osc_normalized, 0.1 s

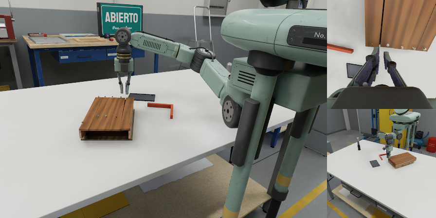R 773 164 101, 0 0 -100, 39 92 0, 11. Base. Camera -174 598 460, 75 -53 -40, -56 -83 5

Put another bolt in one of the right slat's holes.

[0.085, -0.113, -0.007, 0.002, 0.000, 0.018, 0.82, 0.000, 0.000, 0.000]
